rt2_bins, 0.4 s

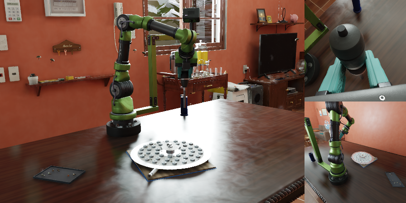R 228 199 1045, -51 40 -76, 64 77 -2, 37. Camera 1256 -786 1228, -77 60 -21, 62 79 -3

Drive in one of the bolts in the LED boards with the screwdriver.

0 168 70 121 132 125 89 255
